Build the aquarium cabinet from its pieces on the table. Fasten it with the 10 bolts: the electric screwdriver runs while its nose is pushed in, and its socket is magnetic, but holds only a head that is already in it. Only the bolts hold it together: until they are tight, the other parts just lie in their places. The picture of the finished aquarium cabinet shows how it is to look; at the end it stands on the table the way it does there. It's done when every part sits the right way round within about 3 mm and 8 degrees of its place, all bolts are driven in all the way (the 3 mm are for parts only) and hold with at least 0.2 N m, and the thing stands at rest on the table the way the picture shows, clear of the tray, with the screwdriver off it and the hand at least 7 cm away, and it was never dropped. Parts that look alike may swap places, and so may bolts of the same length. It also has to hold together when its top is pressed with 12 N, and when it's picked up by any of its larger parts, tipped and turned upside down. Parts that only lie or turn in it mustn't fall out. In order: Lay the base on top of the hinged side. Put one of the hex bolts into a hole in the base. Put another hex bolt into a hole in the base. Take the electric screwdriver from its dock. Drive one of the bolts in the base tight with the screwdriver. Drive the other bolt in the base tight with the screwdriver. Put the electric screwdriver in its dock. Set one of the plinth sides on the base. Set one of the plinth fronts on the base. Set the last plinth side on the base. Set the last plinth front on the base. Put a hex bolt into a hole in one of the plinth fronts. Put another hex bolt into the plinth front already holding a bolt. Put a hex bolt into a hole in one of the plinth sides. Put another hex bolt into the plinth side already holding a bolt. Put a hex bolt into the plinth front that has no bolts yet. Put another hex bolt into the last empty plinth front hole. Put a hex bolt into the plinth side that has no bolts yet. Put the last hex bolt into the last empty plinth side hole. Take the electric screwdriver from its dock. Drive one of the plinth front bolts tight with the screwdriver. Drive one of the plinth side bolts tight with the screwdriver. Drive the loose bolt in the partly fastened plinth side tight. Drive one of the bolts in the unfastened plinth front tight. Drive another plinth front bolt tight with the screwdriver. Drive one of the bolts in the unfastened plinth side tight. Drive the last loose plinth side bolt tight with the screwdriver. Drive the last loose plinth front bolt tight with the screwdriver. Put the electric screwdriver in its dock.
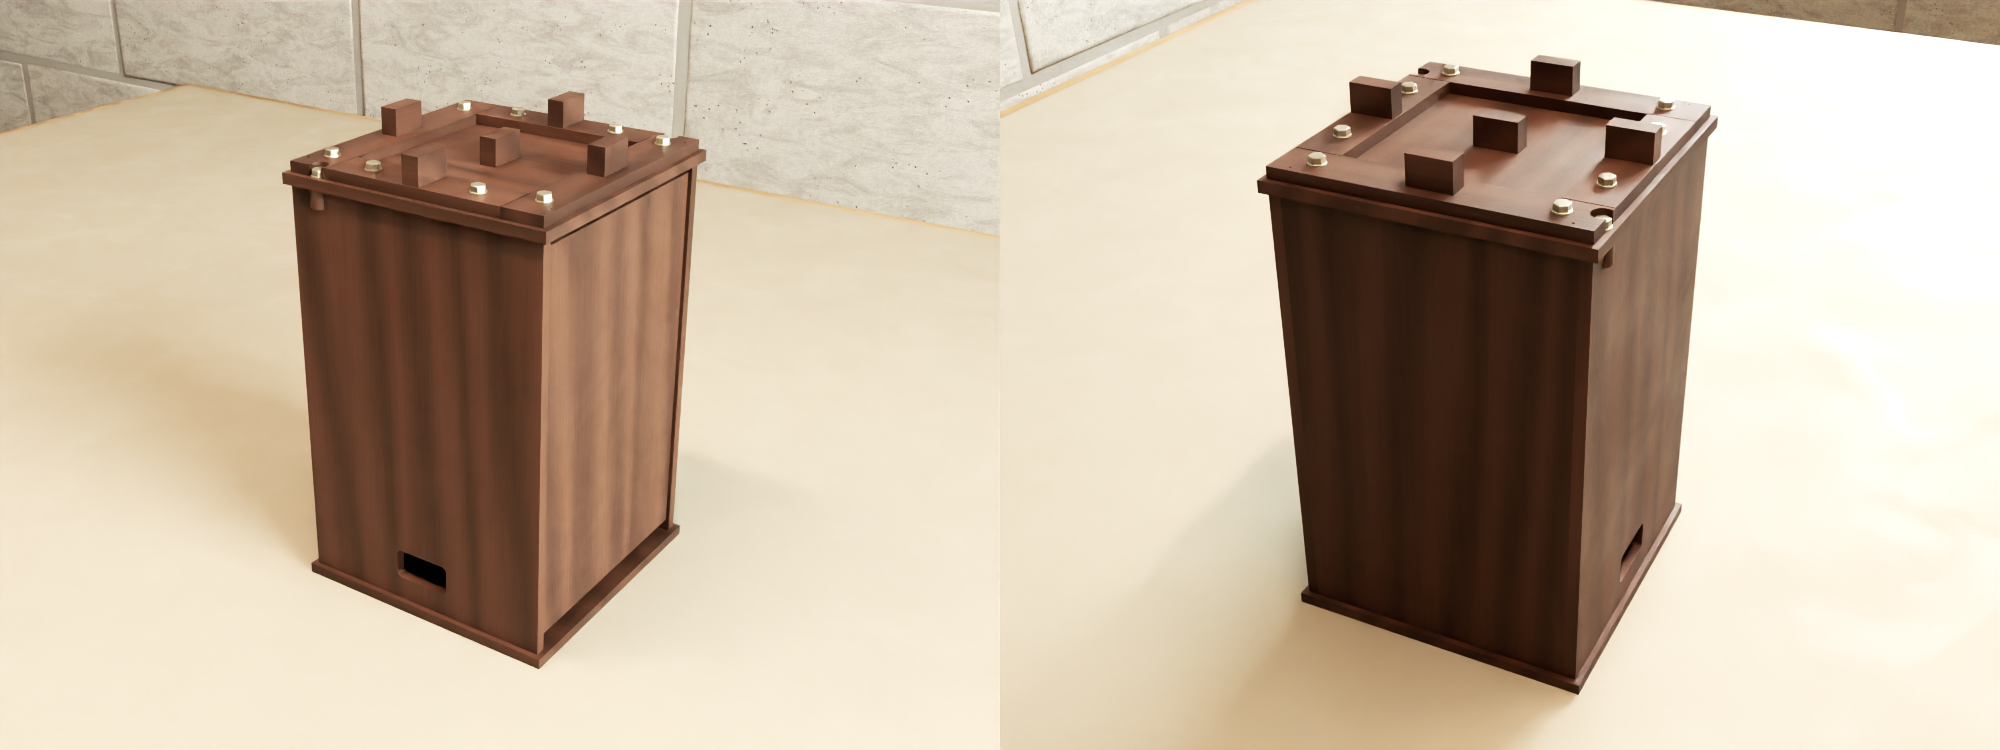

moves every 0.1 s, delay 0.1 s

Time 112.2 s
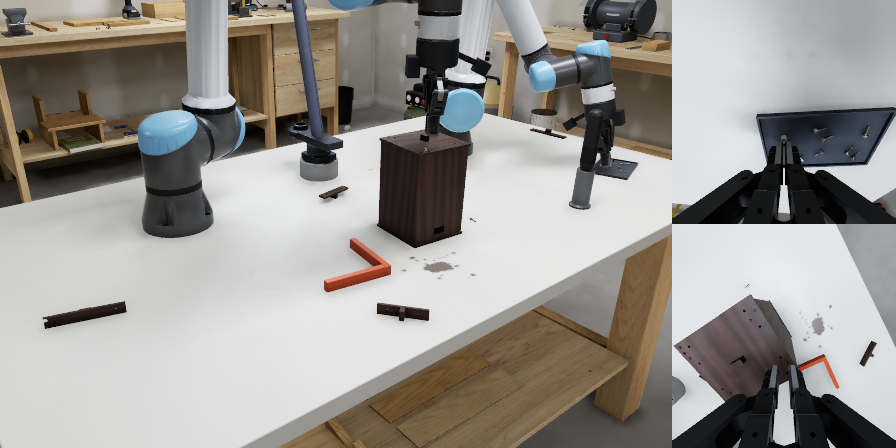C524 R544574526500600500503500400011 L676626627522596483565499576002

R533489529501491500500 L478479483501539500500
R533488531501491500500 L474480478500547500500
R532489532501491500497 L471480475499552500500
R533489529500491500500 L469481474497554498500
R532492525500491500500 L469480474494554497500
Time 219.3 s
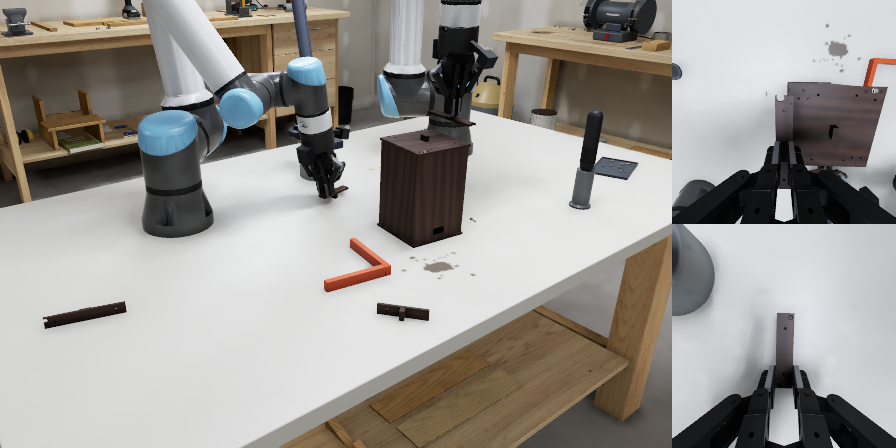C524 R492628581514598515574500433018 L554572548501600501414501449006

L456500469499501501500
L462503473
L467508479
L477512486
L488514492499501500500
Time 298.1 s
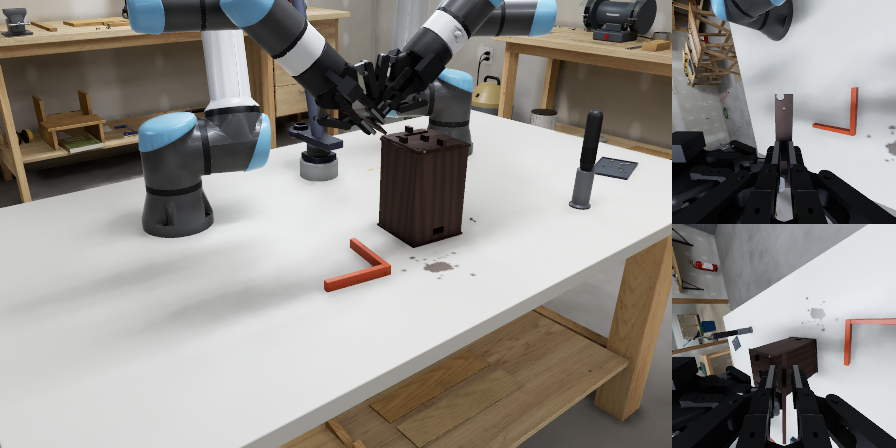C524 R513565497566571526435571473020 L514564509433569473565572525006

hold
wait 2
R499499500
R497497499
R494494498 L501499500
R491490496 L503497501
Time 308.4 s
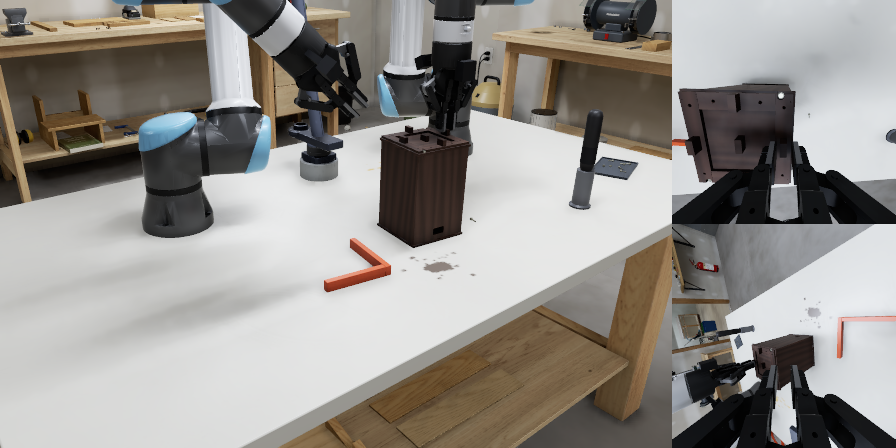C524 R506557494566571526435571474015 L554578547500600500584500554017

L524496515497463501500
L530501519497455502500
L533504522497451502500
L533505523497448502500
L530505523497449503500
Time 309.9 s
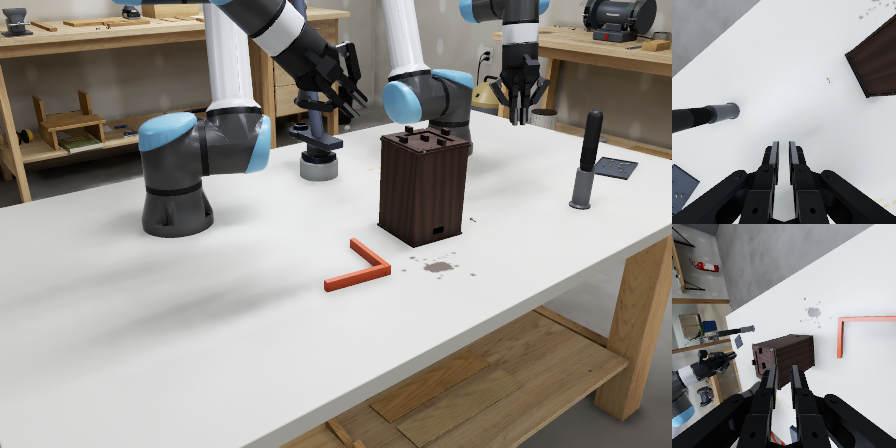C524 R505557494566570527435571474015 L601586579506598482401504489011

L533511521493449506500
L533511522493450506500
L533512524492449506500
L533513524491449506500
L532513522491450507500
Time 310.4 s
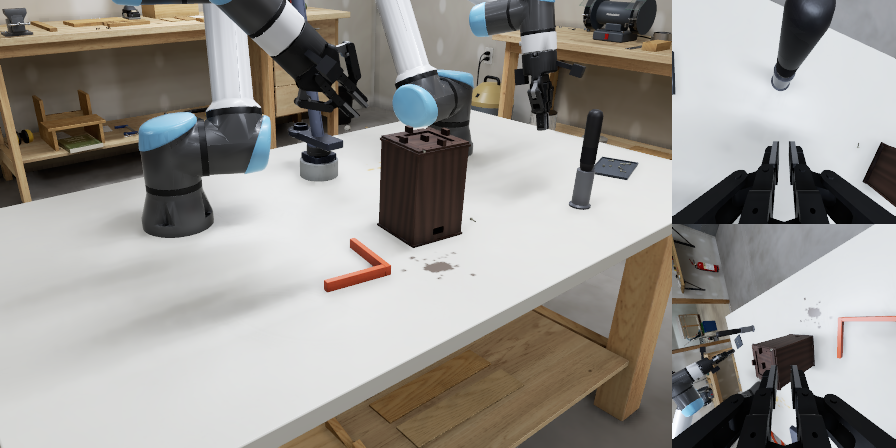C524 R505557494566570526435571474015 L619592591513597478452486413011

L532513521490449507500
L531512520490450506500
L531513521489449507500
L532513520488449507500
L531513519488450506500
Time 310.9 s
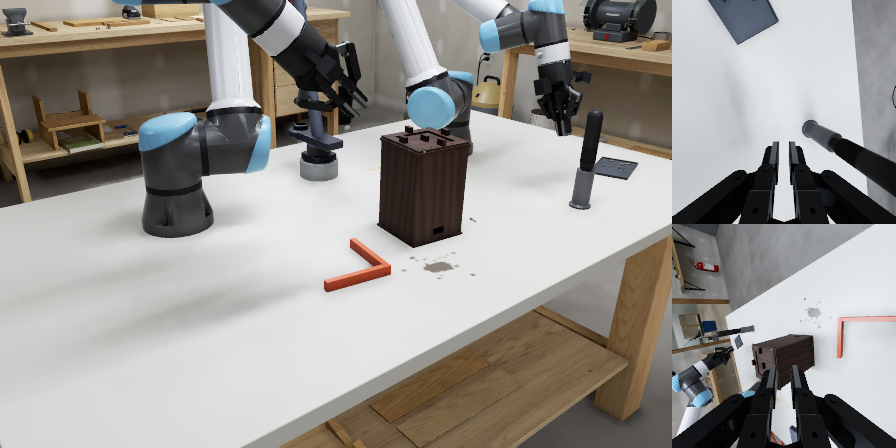C524 R505557494566571526435571474015 L637599602522595476545469416011

L531514520487451506500
L533514522486450506500
L533514523485450505500
L534514523484450505500
L534514524484451505500
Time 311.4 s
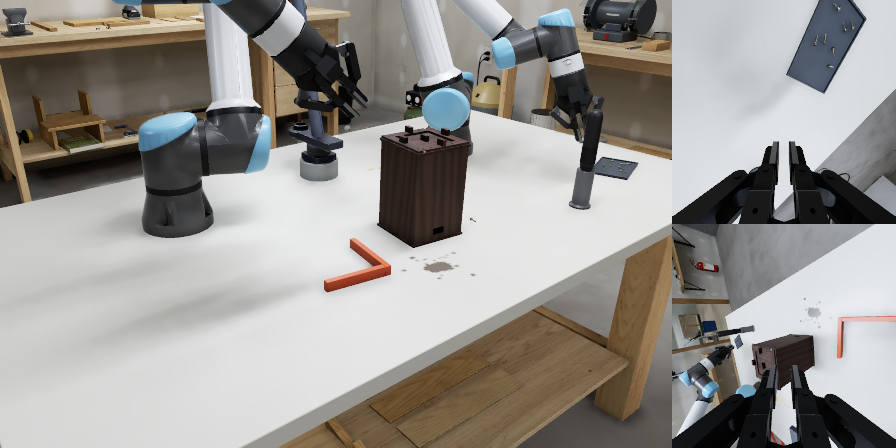C524 R505557494566571526435571474015 L654606614532592477594467496011

L534513525483451505500
L533512522483453503500
L533512520483454503500
L529513516486462502500
L524514512490471501500
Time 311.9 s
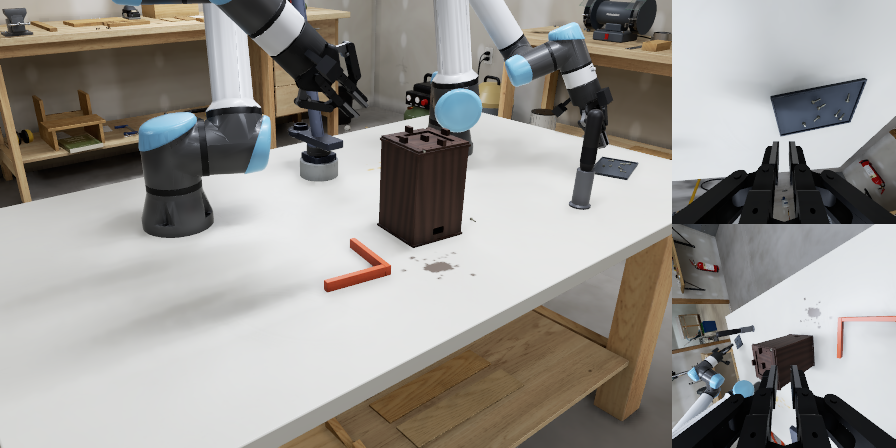C524 R505557494566571526435571474015 L672613626541589482561488578011

L515512506494483501500
L508509502497492500500
hold
hold
L500500500
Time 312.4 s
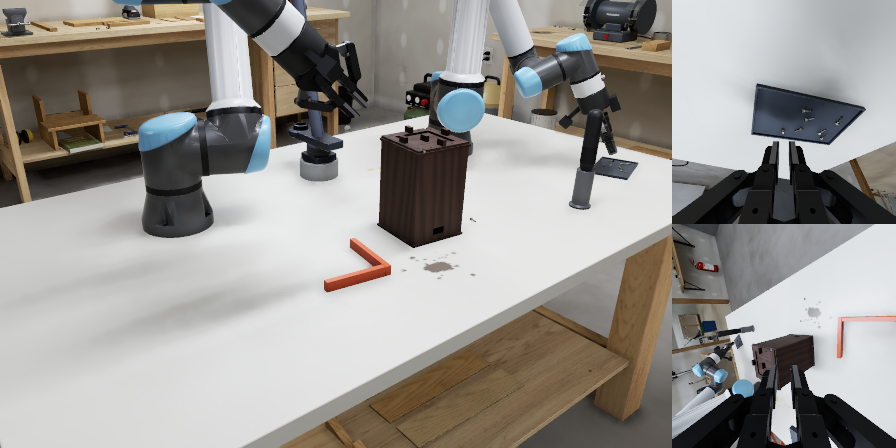C524 R506557495566571526435571474015 L680618629545588485535498594011

hold
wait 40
L504504499500500501500
L511510497500500502500
L516516495501499503500
L520520494501499503500
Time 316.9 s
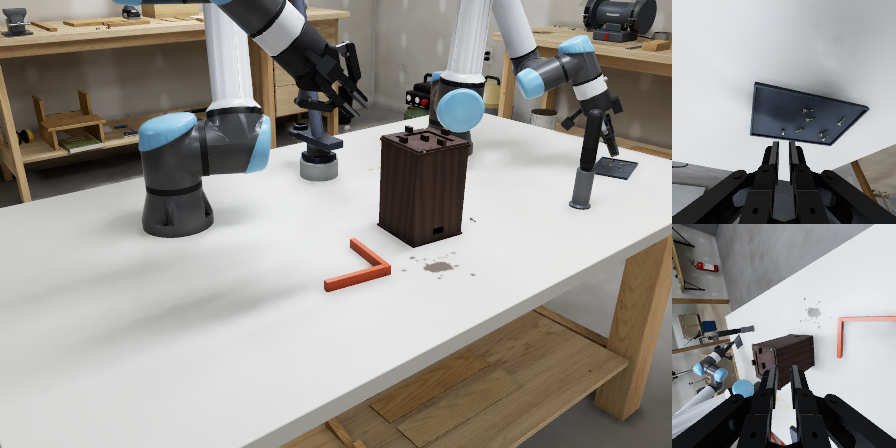C524 R505557494566571526435571474015 L682620628543589485535499594011

L516519495501500502500
L508513497
L503507498500500500500
L501505499
L500504499
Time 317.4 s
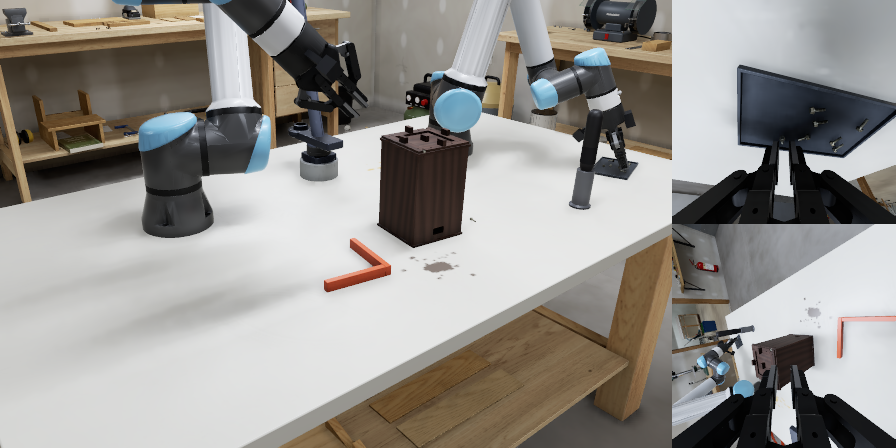C524 R505557494566571526435571474015 L688628626540591487535498594011

L499502499
hold
hold
L500500500500500500496
hold
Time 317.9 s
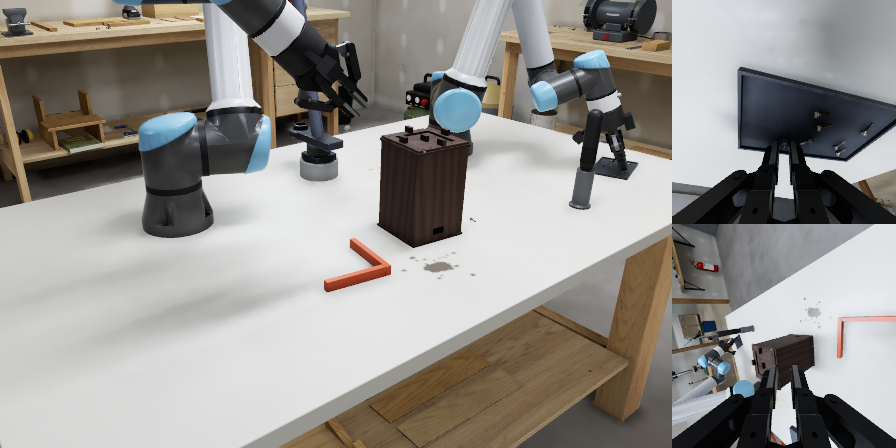C524 R505557494566571526435571474015 L688629626540591487535498594011

hold
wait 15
L500499500
L500497500
L500495500
L499494501
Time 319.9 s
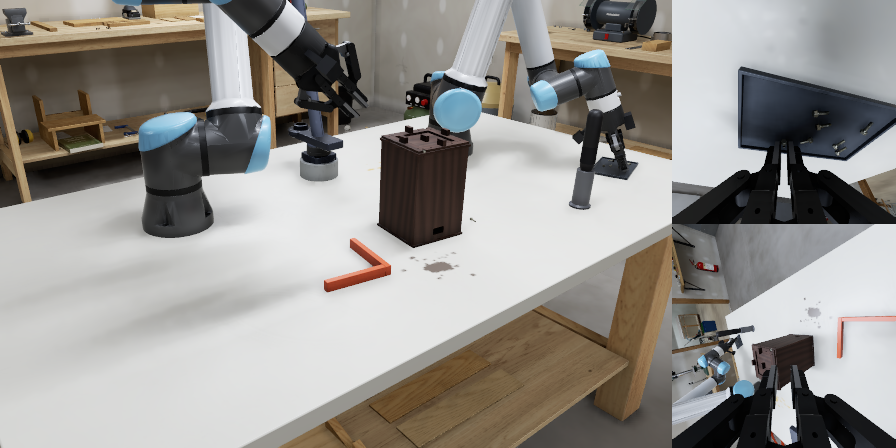C524 R505557494566571526435571474015 L688629626540591487535498594006

L494495501
L488498501
L488502501
L492505500
L496507500
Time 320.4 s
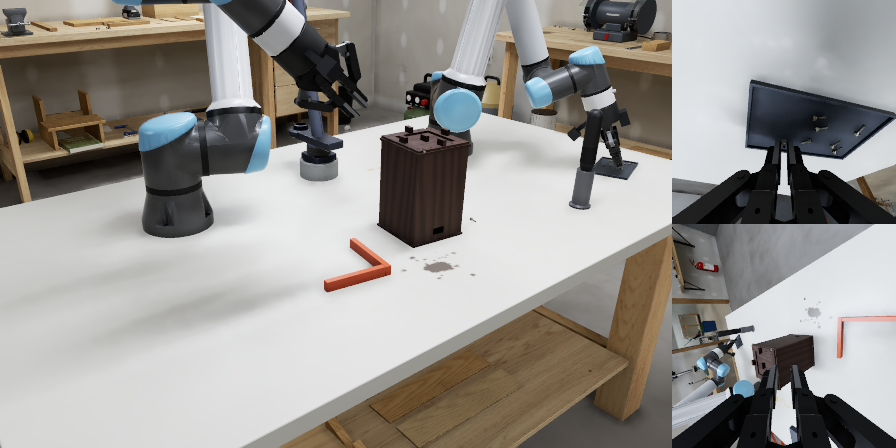C524 R506557494566571526435571474015 L684627626541590487535498594006

L499505500
L501503500
hold
hold
hold
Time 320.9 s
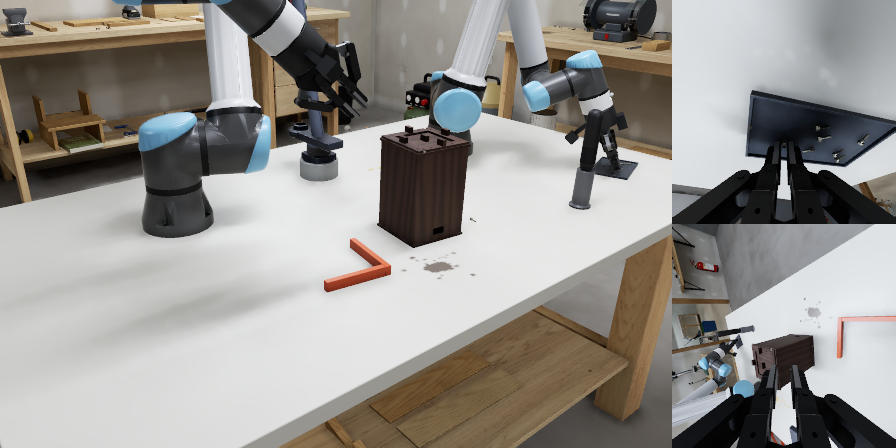C524 R505557494566571526435571474015 L683629626540591487535498594006

hold
hold
hold
hold
hold
hold
L500500500500500500506
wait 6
L499498500500500501500
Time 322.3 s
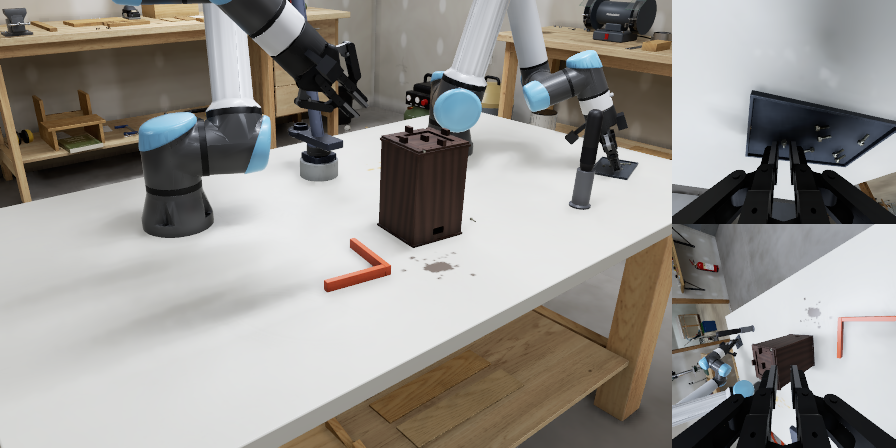C524 R505557494566571526435571474015 L683629626540591487535498594012

L499494500
L498486501501500504500
L497480503502500507497
L495477503502500509500
L494478503502500509500
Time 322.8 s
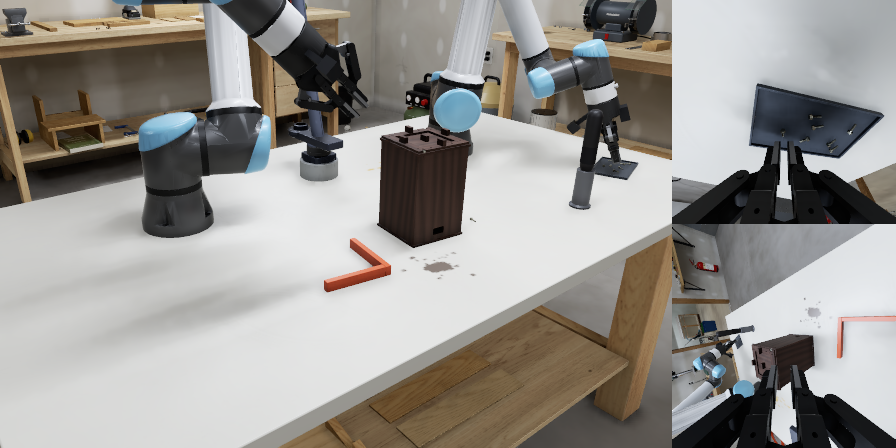C524 R506557494566571526435571474015 L682623627534593488535499594009

L495482502502500508500
L496490501502500506500
L498495500
hold
hold
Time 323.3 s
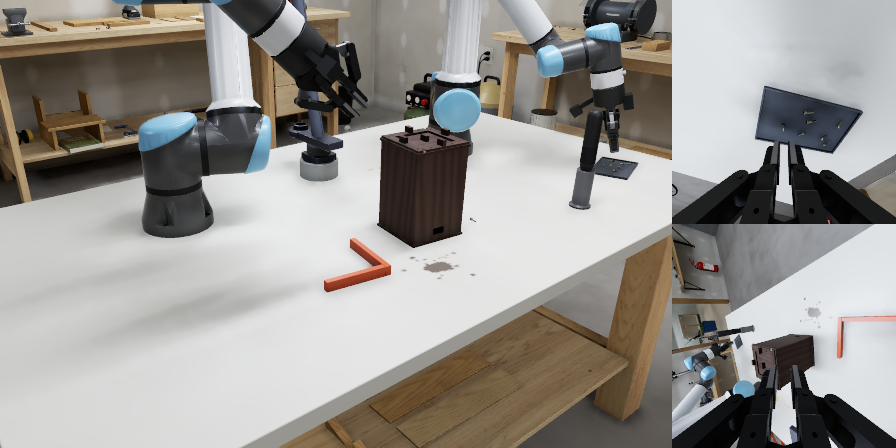C524 R505557495566571526435571474015 L680616628524597491535500594008

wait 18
L501502500
L504508499
L508516497
L512523495
L513527495
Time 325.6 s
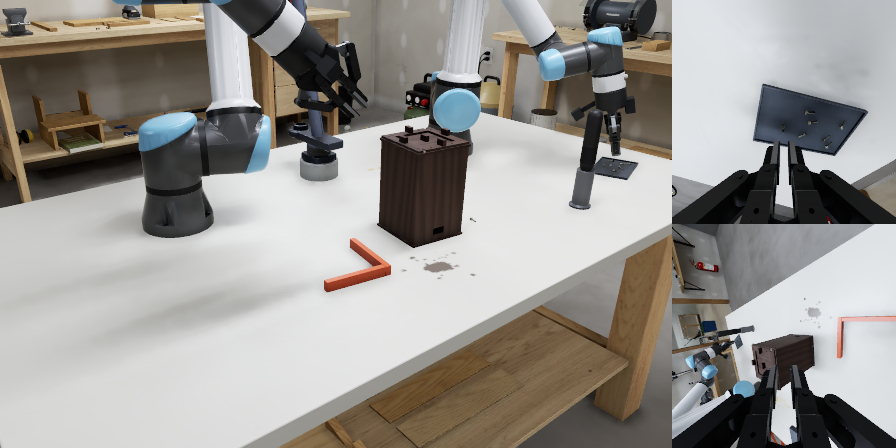C524 R505557494566571526435571474015 L682620627524597491535500594008

L508522497
L503513499
L501506499
L500504499
L499503500
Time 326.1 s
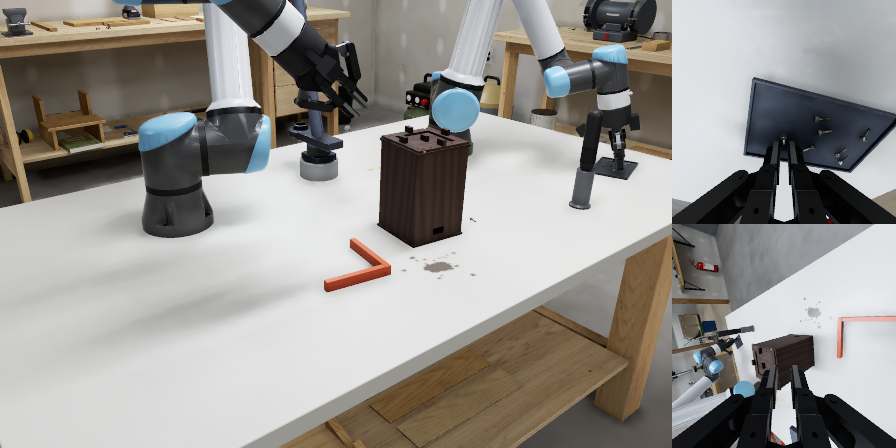C524 R505557494566571526435571474015 L686629625524597491535500594008

L500502500500500500491
L500502500499500499500
hold
L500501500500500499500
L501501500500500499500
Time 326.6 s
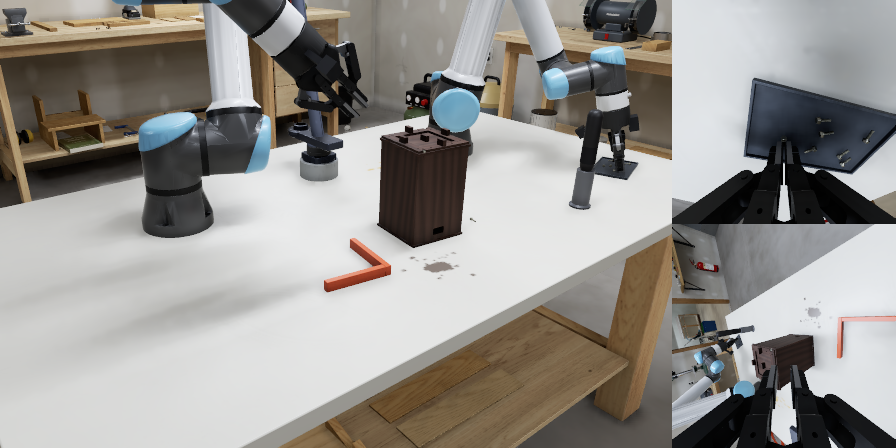C524 R505557494566571526435571474015 L686630625525596490535500594002

hold
L500501501500500499500
hold
hold
hold
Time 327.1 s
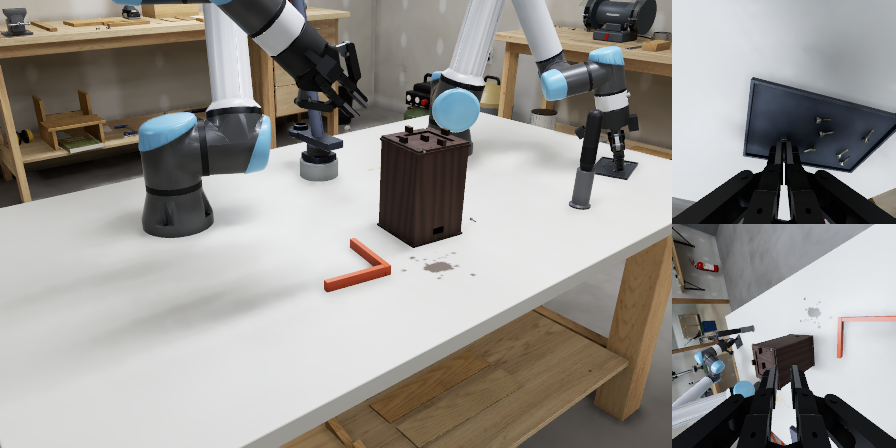C524 R505557494566571526435571474015 L686630625527596490535500594002

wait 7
R501500501
R505501504499498501500 L500498500
R510502508498494502500 L499493500500501500500
R517502515495488505500 L495486499500506501500
R524502523493483507500 L490482497501514501500
R532503530491479508500 L481479495502526502500
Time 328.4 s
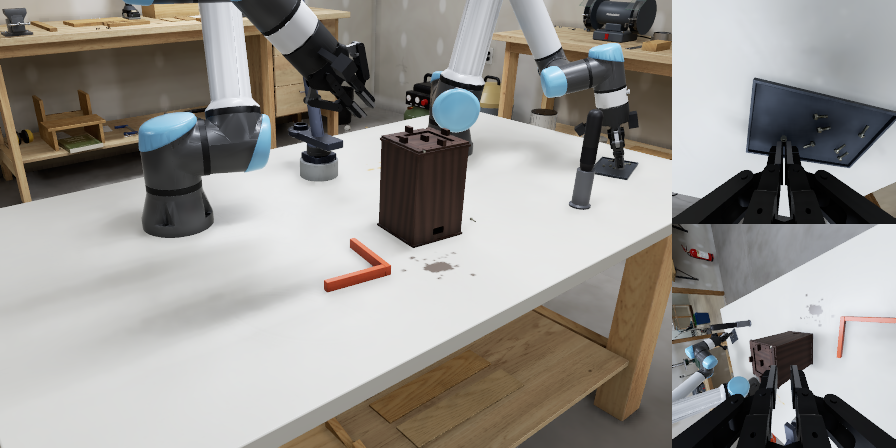C524 R510558498560574530435567465015 L685627625526596489538500592002

R537504534490476509503 L472480492502537503500
R539504535489475508500 L465483489502545502500
R538504534488475507494 L462486487501550502500
R540503533488475507500 L463485486500553502500
R540502531488475506500 L465484485498553501500
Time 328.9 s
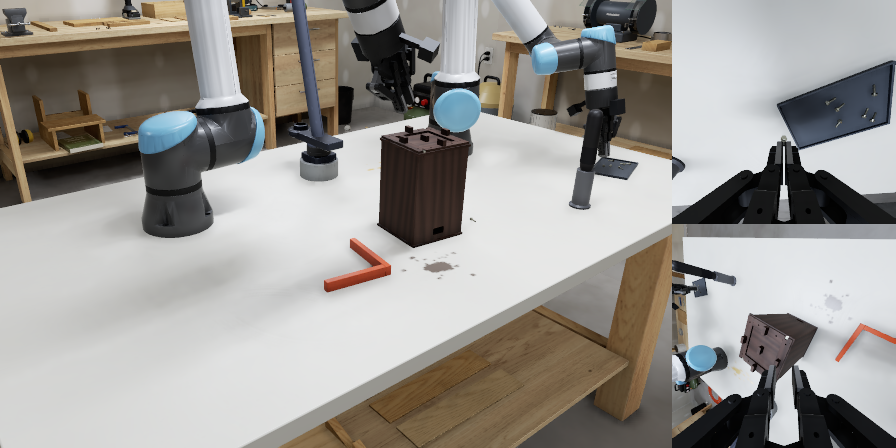C524 R530560516532588535450547427015 L669617621513597479589498545002

R541503533488475505500 L464484484496553500500
R541504534487475504500 L463484484494552500500
R541505534487475504500 L462484483491553499500
R540505532487475503500 L462485482489553498500
R540506532487476502500 L463485481487553497500
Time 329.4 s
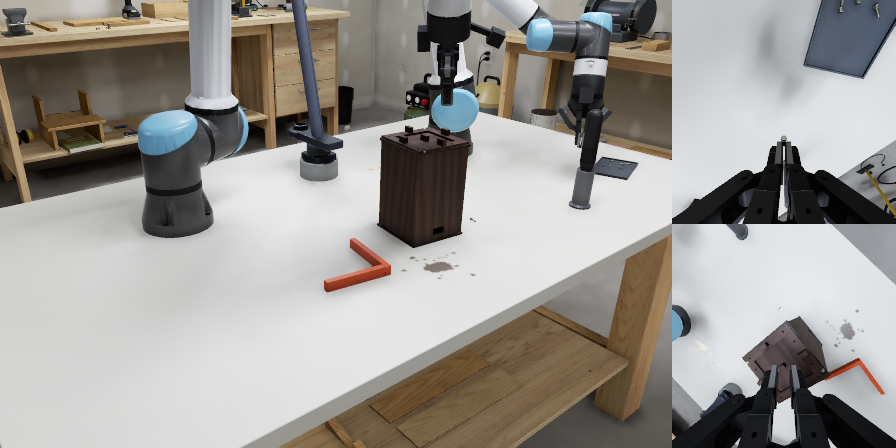C524 R552562533508597522487523403012 L650609613490595470587494452002

R538507531488477501500 L465484480486551497500
R533507528489480500500 L465484479483551497500
R524506520492486500500 L466486478481549496500
R514506512495491500500 L465486476478549496500
R506505505498496499500 L465485475477548496500
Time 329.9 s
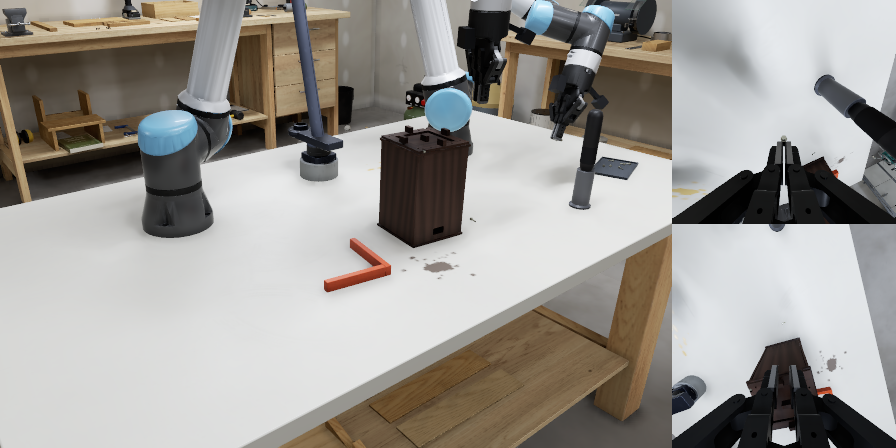C524 R570565548499600502525502403012 L630601602466587466512468406002

L466485475475547495500
L469485475472545495500
R500500500500500500500 L470484473470544496500
L471484470469543496500
L471483467466541495500
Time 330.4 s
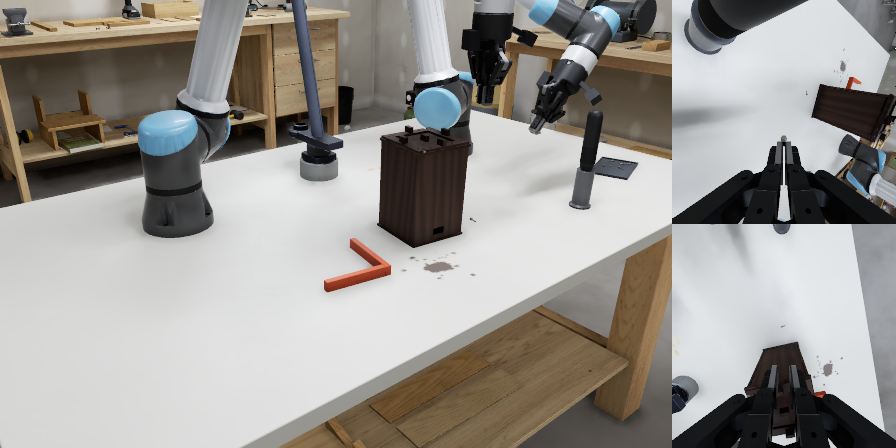C524 R572566550500600500529500404012 L612592589444575466440434455002

L471483466464539496500
L470483465462538496500
L470484464461536496500
L470483462458534497500
L470484462458531497500
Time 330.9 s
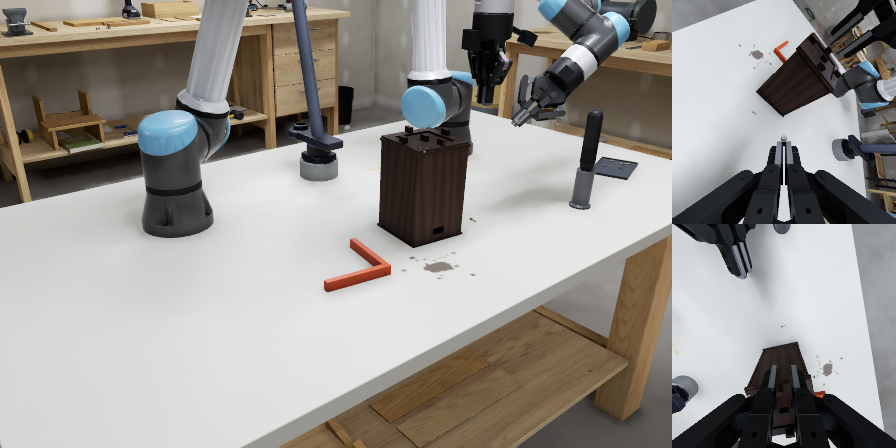C524 R572566550500600500529500404012 L596583571426560470434443549002

L472487464462527498500
L474490467466523498500
L477495475475515499500
L481501484485508500500
L487503491
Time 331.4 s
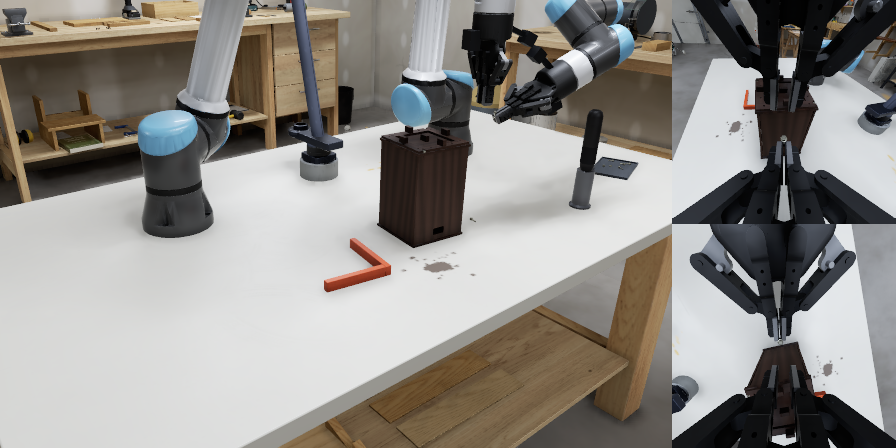C524 R572566550500600500529500404012 L581577553414545474468494595002

L493504496
L497502498499500500500
hold
hold
hold
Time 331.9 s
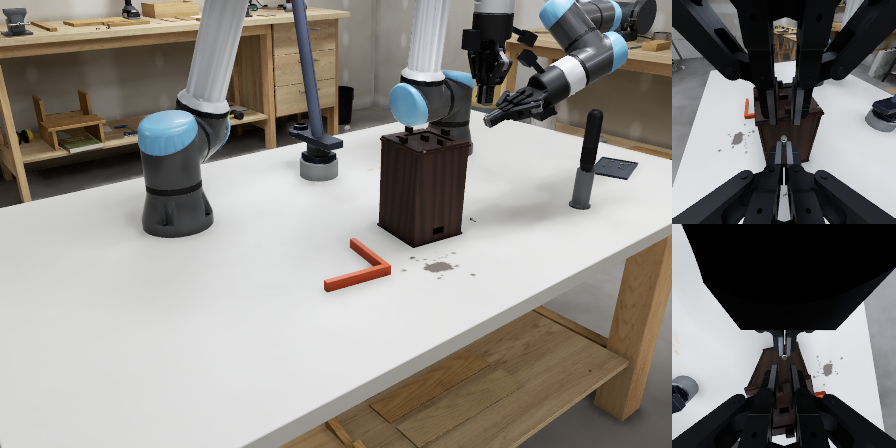C524 R572566550500600500529500404012 L577578551413543474471500596002

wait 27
R499503500
R499507500
R499511500
R499512499
R500510499
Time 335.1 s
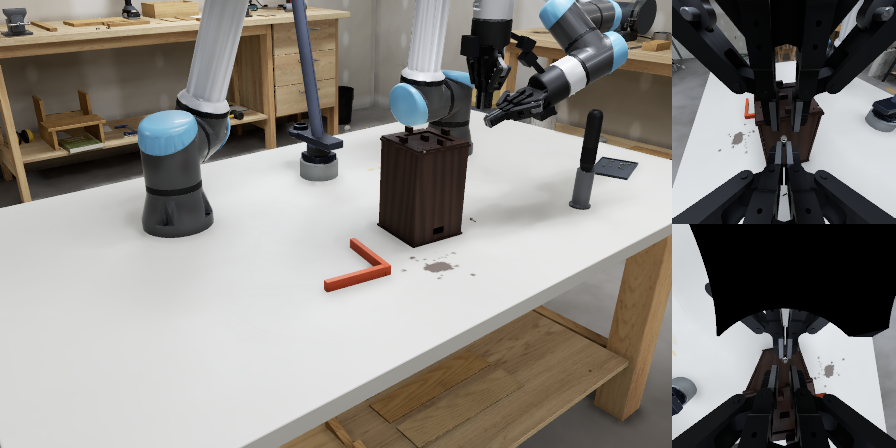C524 R572570550500600500529500404012 L577578551413543474471500596002

R501507499
R501504500
R500503500
hold
hold
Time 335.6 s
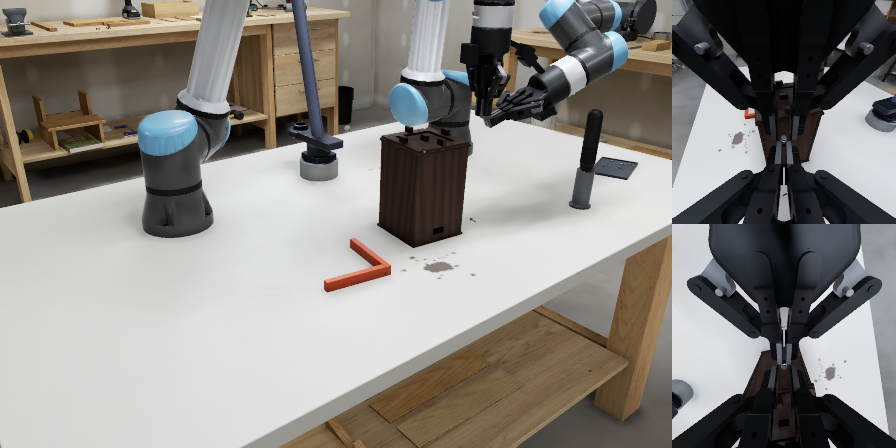C524 R572573549500600500529500404012 L577578551413543474471500596002

R500500500500500500494
hold
hold
hold
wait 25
L500500500500500500514
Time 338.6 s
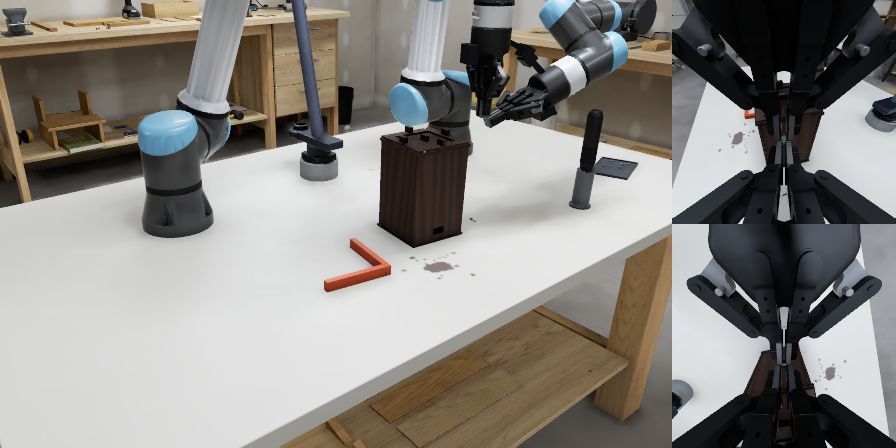C524 R572573549500600500529500404005 L577578551413543474471500596002

L500500500500500500504
hold
hold
hold
hold
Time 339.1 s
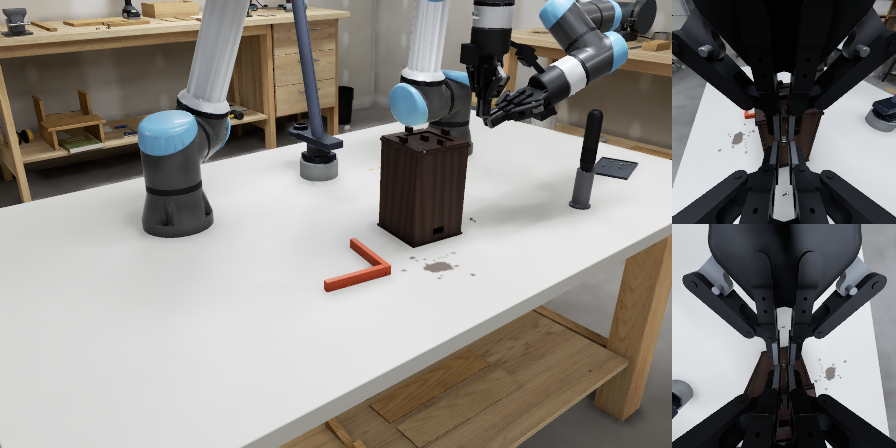C524 R572573549500600500529500404005 L577578551413543474471500596010

L501499500
L503498501
R499499500 L508496503501499500500
R496498501 L515493507503497500500
R489496504 L523492511507494501500
R477493507 L529493518514489502500
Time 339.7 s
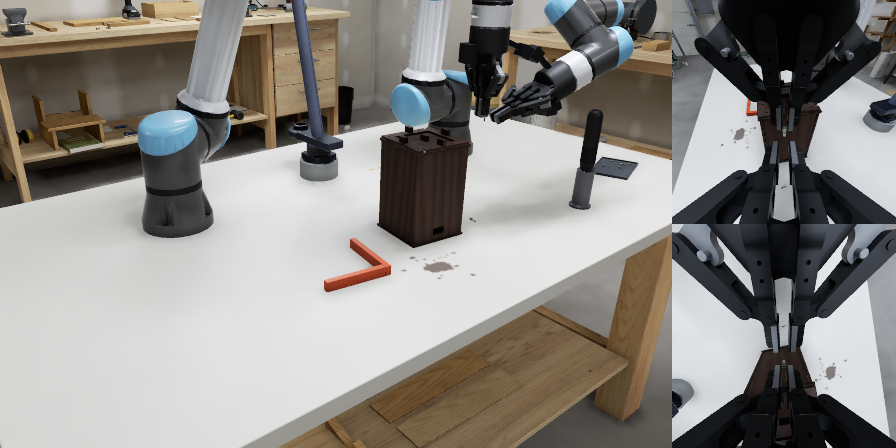C524 R571572550500600500529500404005 L582576553414543472468497595010

R466492510 L533495524522482504500
R458495511 L537497529529475505500
R456501511 L539500532534471507500
R463508509 L538504533535468508500
R472514506 L539509533534466509500
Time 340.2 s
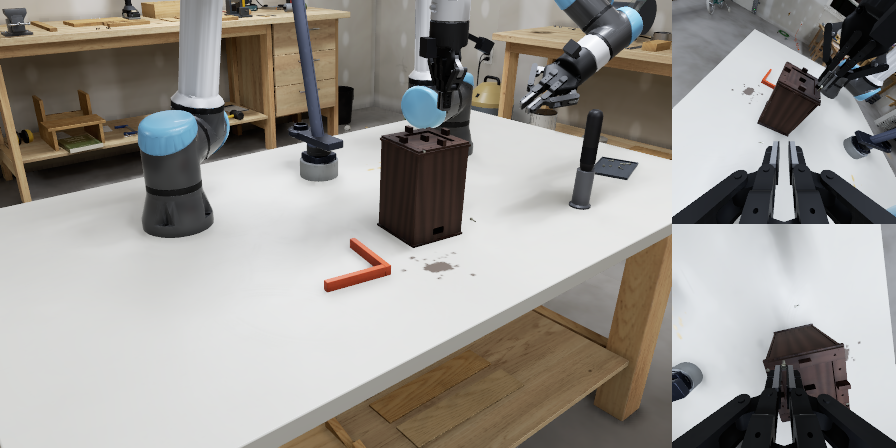C524 R551571555501600500529500404005 L602574567424552461436453561010

R484516503 L540513534533464510500
R494514501 L540515534532464511500
R499509500 L539515533530463511500
R500505499 L539516533528462512500
L538516533526460513500
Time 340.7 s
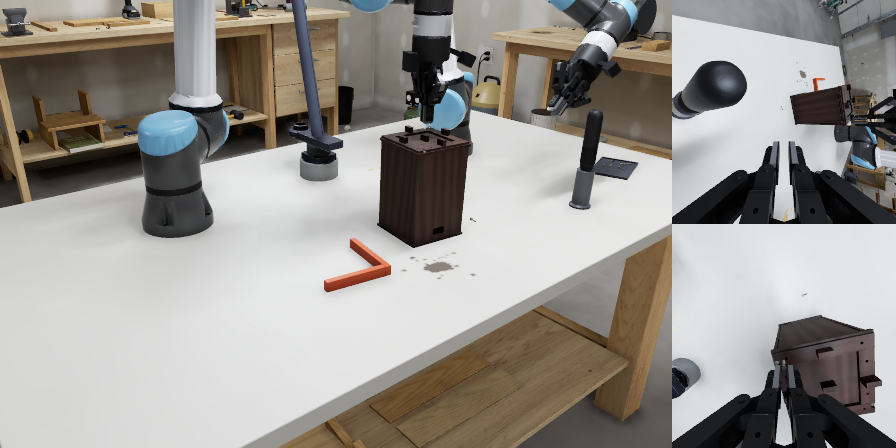C524 R545578557500600500529500404005 L623581585443565450437426476010

L537517532525460513500
L536520531524459514500
L535522531522458514500
L537523533520456514500
L537522533518456514500
